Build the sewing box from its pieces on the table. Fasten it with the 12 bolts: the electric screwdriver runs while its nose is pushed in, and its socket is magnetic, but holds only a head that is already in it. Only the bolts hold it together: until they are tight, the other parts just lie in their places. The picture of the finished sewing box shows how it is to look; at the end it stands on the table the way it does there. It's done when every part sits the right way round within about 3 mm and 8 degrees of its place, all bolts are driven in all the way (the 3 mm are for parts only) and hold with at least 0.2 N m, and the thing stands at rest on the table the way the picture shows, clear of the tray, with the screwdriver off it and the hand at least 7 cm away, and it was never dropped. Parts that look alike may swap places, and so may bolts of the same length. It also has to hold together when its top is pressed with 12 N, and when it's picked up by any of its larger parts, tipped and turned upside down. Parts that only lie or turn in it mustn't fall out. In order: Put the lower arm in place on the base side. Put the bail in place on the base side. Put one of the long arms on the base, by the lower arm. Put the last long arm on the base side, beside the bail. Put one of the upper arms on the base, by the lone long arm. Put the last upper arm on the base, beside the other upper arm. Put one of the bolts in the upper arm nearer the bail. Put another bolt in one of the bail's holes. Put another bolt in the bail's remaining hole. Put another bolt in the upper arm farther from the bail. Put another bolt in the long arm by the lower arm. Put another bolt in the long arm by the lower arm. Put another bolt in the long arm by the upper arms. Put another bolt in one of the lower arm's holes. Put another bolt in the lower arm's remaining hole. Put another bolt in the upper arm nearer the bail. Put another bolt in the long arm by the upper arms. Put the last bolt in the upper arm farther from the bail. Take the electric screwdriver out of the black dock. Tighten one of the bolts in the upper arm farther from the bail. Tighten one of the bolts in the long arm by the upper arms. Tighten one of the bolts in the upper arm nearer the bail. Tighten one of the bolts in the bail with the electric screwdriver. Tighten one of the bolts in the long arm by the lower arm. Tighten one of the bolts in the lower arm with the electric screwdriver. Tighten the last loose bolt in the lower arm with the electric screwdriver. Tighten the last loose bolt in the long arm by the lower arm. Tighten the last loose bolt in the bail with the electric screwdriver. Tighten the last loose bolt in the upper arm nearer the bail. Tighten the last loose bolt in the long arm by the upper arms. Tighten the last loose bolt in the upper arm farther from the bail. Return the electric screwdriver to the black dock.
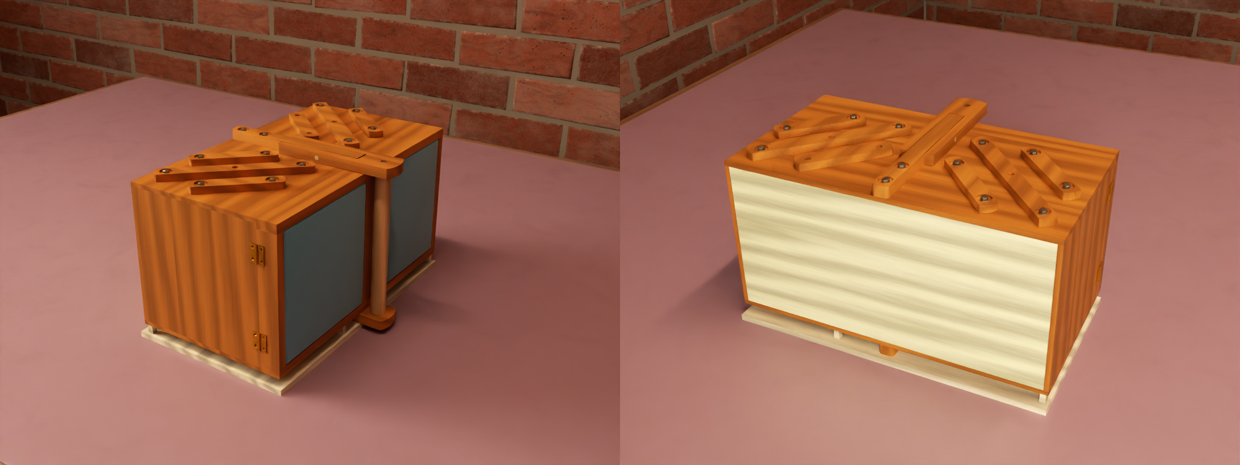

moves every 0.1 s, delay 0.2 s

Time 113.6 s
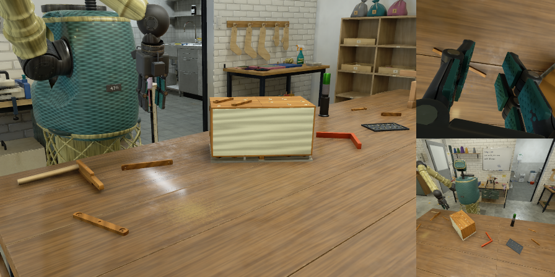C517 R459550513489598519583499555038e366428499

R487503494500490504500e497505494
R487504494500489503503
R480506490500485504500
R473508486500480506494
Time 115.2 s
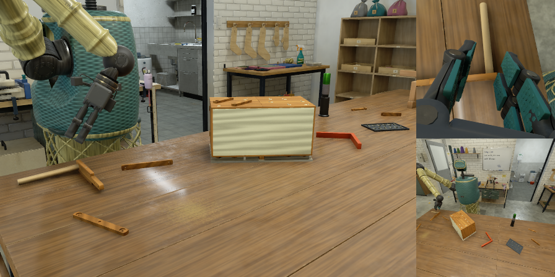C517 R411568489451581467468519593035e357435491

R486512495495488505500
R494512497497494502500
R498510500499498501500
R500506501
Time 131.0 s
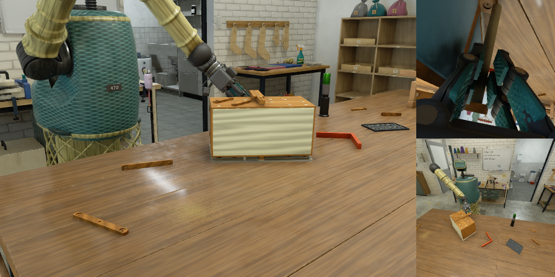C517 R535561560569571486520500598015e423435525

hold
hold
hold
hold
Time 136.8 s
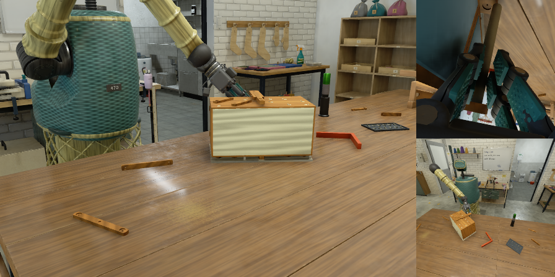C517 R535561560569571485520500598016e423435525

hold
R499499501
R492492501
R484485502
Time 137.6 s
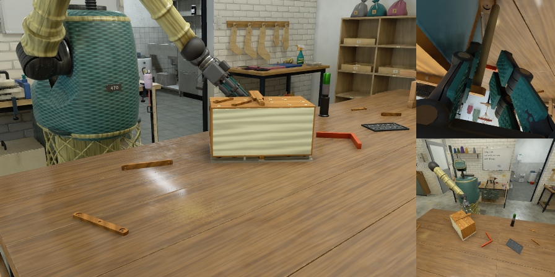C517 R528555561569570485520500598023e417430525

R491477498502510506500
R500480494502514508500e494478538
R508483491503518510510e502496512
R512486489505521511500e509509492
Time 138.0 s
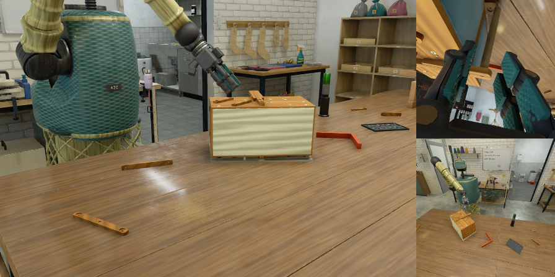C517 R523545561563575480531500595035e408418537

R514488488507523512500
R514489489508523512500
R513491491508521510500e518516490
R510495491507518508500
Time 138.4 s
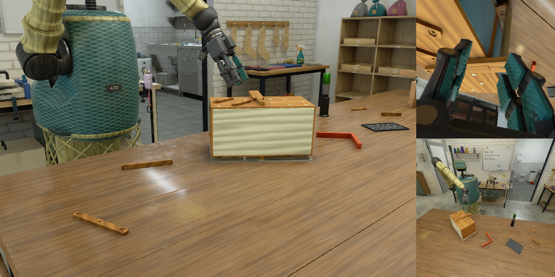C517 R527538556542586470559500581045e411419538

R507498492505514506500
R506498495504510504504
R506498495504509503500
R507498492506513504500e510511493
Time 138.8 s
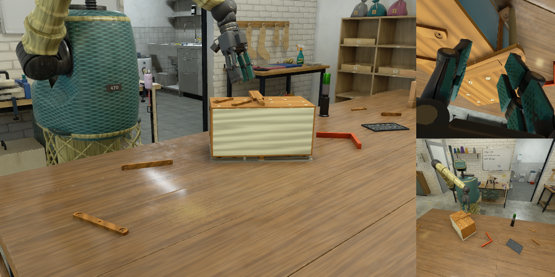C517 R531537553524592471576501564045e418425535

R510499489508517505497
R513501488510520505500
R513503487512523505500e516523486
R512505486513523505500
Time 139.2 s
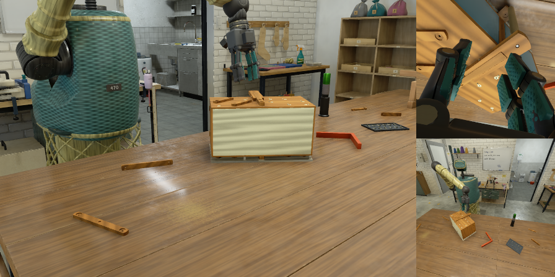C517 R535536549513596476588500547045e422429532

R511508486513522504500
R511508488511520502500
R509507490508515501500e507516486
R506508493505509500500
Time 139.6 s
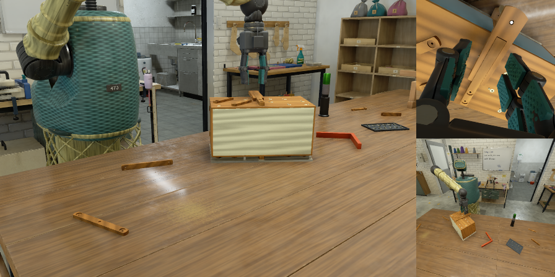C517 R540538544500600493599501515046e428439526

R503509496503505500500
R501507499
R500503501
R499501500
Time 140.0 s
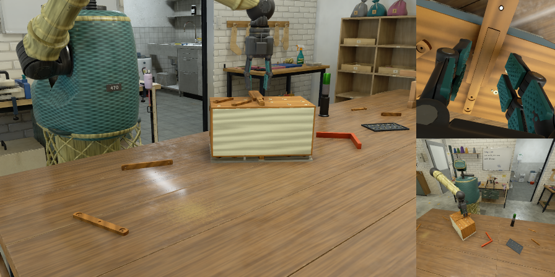C517 R542542541499600500600501502046e431444522

hold
hold
R500500501
hold
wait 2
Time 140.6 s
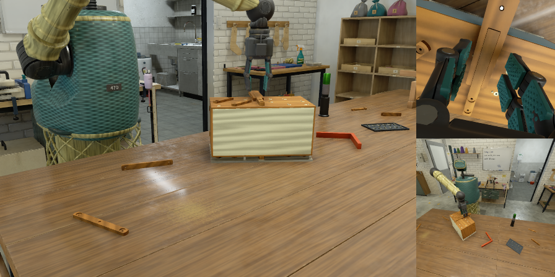C517 R542542541499600500600501502046e431445522

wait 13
R500501500500500500503
R499505500500500500503
R498510501500501500497
R499511501
R500509501
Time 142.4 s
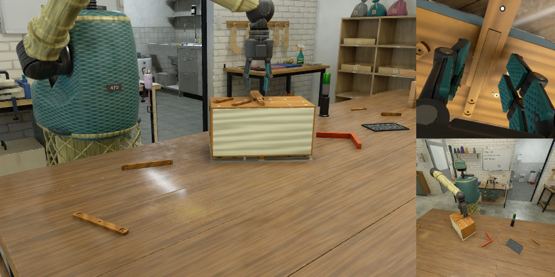C517 R542544541499600500600501502044e431445521

R500506501
R499503501
hold
R500500500500500499500
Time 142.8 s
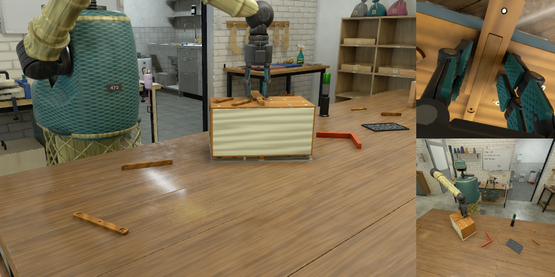C517 R542547542499600500600501502043e432446522

hold
hold
R500499500500500500460
R500499500500500500460
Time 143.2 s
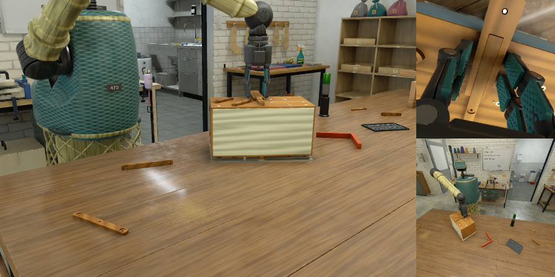C517 R542548542500600500600500502043e432446522

R500500500500500500460
hold
hold
hold
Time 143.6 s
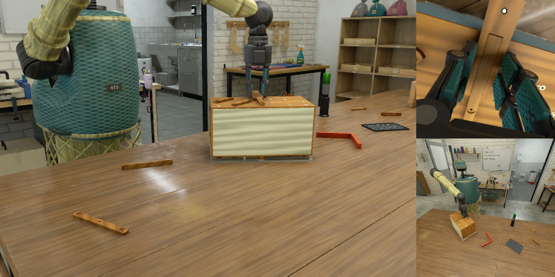C517 R542547542500600500600500502032e432446522

R500500500
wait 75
R500499501499500500500
R500496504497500500500e501496507
R500493508494500500500
R500492511491500500500
R500493512489500500500
R500494512487500500500
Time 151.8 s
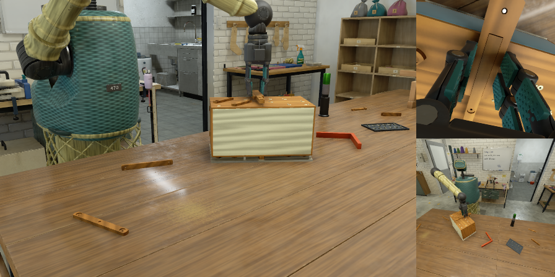C517 R542546543500600496600500502032e432444525

R501495510487500500500e506486534
R500496508490500500500
R500499505494500500500
R500500502497500500500
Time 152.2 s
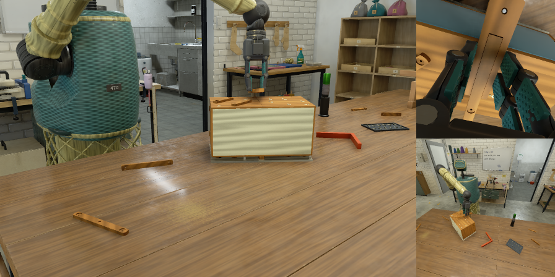C517 R542544548500598478600500501032e435437539

R500500502
R500499501499500500500
hold
hold
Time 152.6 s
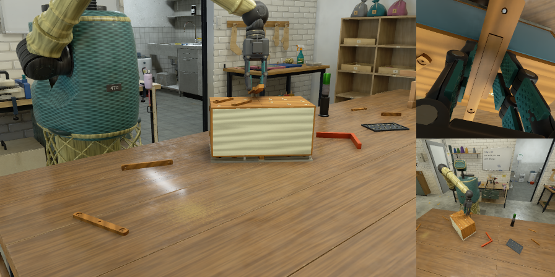C517 R542543549500596472600500501032e436435544

hold
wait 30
R499501500
R500503500
R500503500
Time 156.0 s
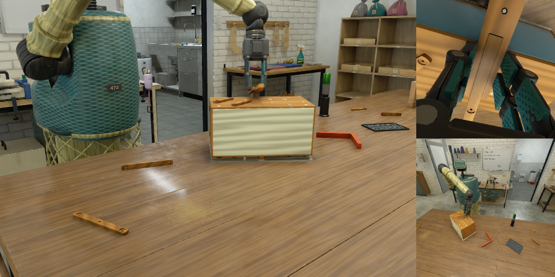C517 R542543549500596472600500501032e436435545

R500503500
R500502500
R500500500
hold
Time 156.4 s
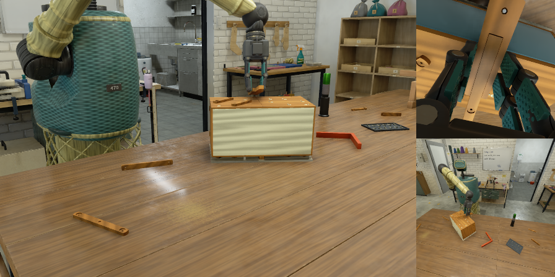C517 R542544549500596472600500501032e436435545

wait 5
R499500500
R497501501
R497501501
R498501501
R501501501
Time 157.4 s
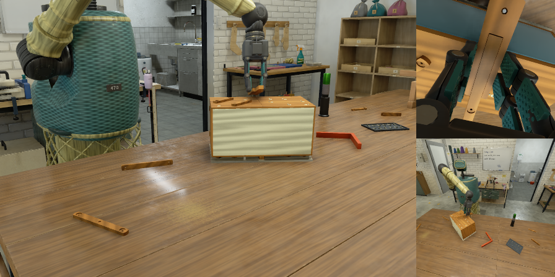C517 R542544549501596472600500501032e436435545

R504502502e504507494
R506502502
hold
R500502500e498502493
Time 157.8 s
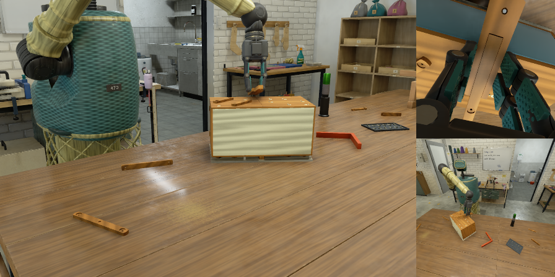C517 R542545550500596471600500501032e436436544

R496502501e495501489
R495501500
R497501500501500500500e497502492
R500501501
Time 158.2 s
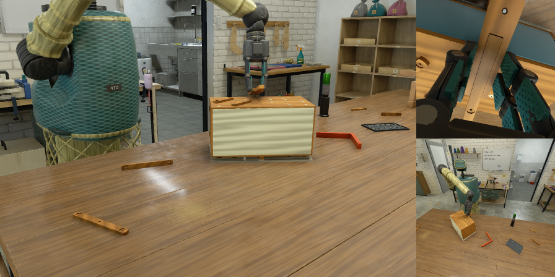C517 R542545550501596471600500502032e436437542

R503502502
R505502502
hold
hold
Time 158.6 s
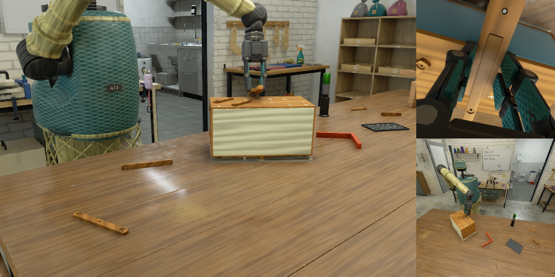C517 R542545550501596472600500502032e436438541

R499502500
R498502500
hold
hold
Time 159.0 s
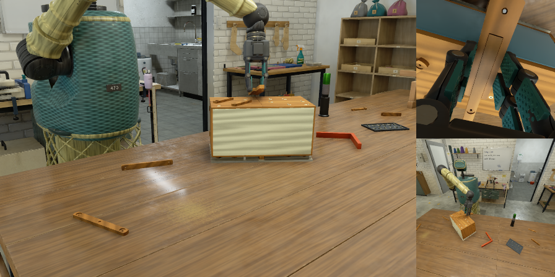C517 R542545551500596472600500502032e437438541

hold
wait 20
R500502497502500500500
R500504491506499500500
R500505486509499500500
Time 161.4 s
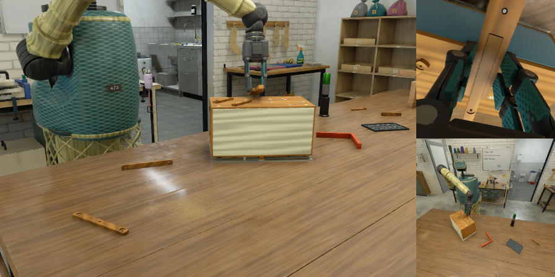C517 R542545551501596472600500502032e436438541

R500506484510500500500
R500506486509500501500
R501506488508500501500
R500506488507500500500e496514476
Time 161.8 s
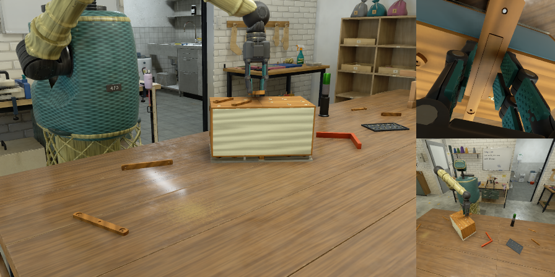C517 R542546546501599483600500502032e434441531

R499506488506500500500
R499506489505500500500
R500505491505500500500
R501503493504500500500
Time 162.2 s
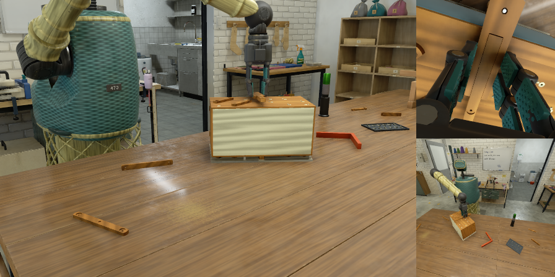C517 R542547540500600495600500502032e432447520

R500502495
R500502496501500500500
hold
hold
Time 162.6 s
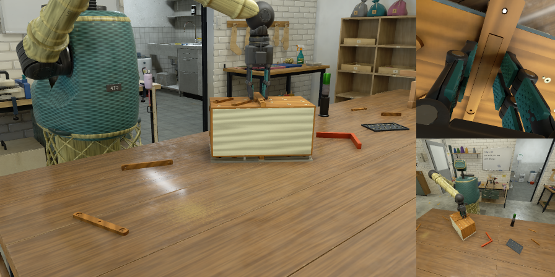C517 R542548538500600501600500502032e431450516

hold
hold
hold
hold
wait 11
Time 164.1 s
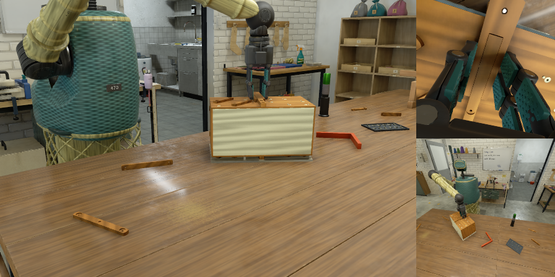C517 R542548537500600501600500502032e431450515

hold
hold
hold
hold
hold
hold
hold
hold
hold
hold
hold
hold
hold
hold
hold
hold
hold
hold
hold
hold
hold
hold
hold
hold
hold
hold
hold
R500503497
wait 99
R500503498
R500503499499500500500
R500503500
hold
R501503500
R501503500
R500503500499500500500
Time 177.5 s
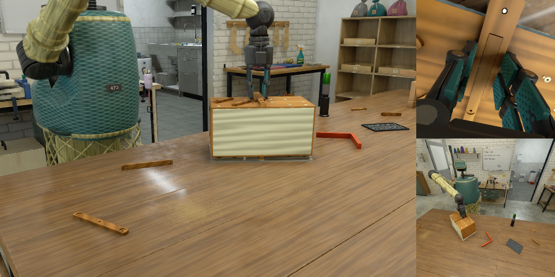C517 R542548537500600502600500502032e430450515

hold
R500503499499500500500
hold
hold
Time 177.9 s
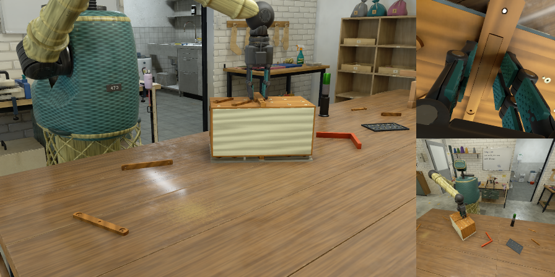C517 R542548538500600501600500502032e431450516

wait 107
R500503499499500500514
R500502500499500500509
R500499500
R498486499500499500500
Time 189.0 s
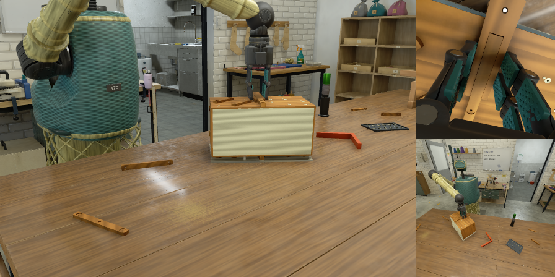C517 R542549537500600501600500502043e431450516

R495477496500498500500e490492496
R485481485500496500500
R475492473500494500496e473495478
R468497463500492500500
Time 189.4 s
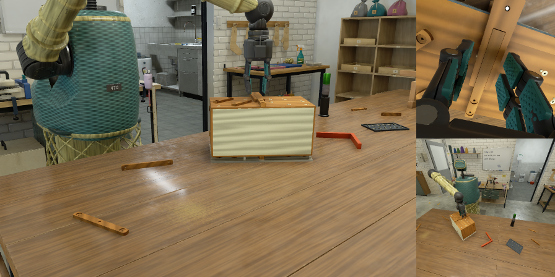C517 R541542536500600500600500504041e429448516

R466498460500490500500e465499470
R466498459500490501500
R466499459500490501496e465502473
R467501460500491500500
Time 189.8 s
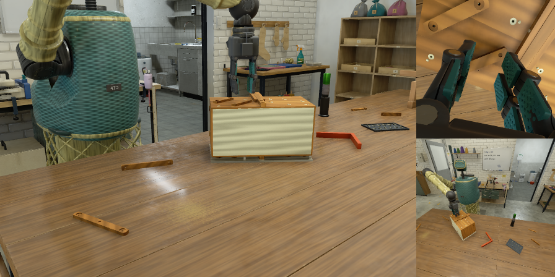C517 R527541521501600500599499517037e415446505

R466503461500491500500e465506475
R466504461500490501500
R467505461500490501500e466508477
R468507460500491501500
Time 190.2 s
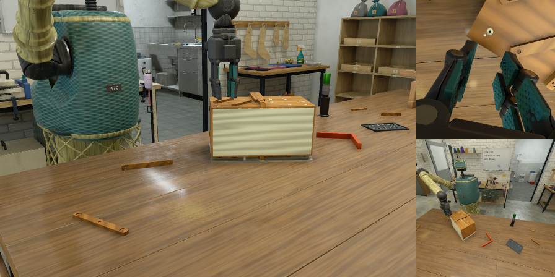C517 R512542503501600500595499531033e400447494

R469509460500491501500e468511479
R471510464499491500500
R474509470499493500500e474510485
R480506478500495501500
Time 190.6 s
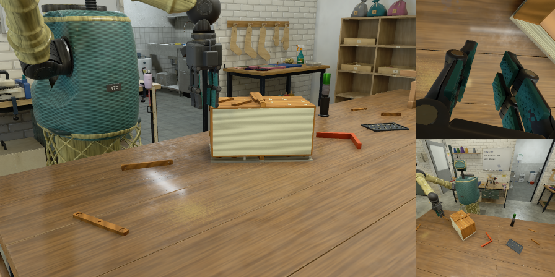C517 R499545486500600501590499544033e385451484

R486506484500496501500
R485508483499495500500
R480510478499494500500e480510490
R473512469500493500500
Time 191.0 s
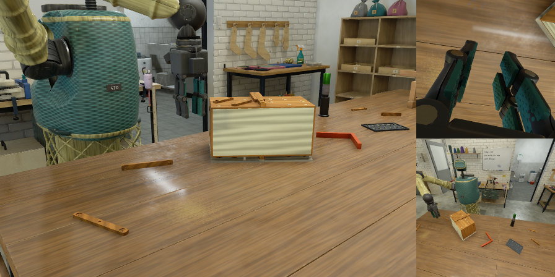C517 R491548477500600501586500551033e376455479

R470515464500492500500
R470516462500491500500e471517486
R470517463500491500500
R470519464500491500500e474518488
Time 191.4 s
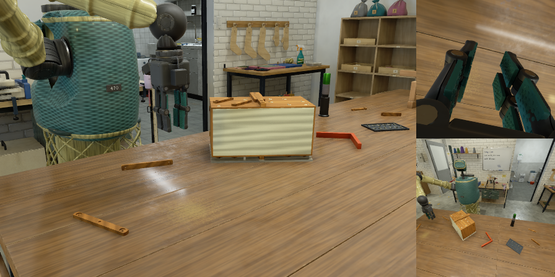C517 R479554463500600500580499561033e366459474

R470521466500491501500
R469521467499491501500e475518491
R468522466499491500500
R468523464500492500500
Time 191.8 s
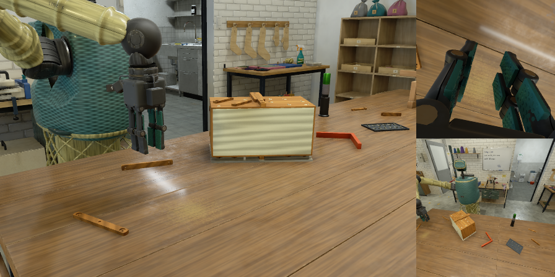C517 R466563448500600501570499571033e355467469

R470523463500492500500e479520492
R471524464499492500500
R470525466499492500500
R473523470499493500500e484518495
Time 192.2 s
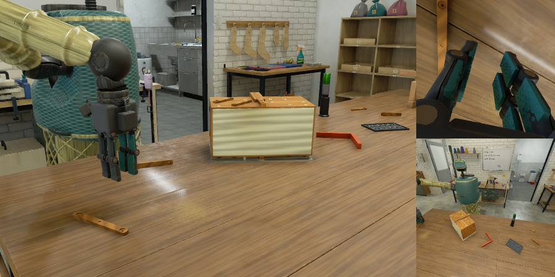C517 R453573432500600501561499579033e344476465

R479520476500494500500
R488518485500496500500
R494515493
R499511499
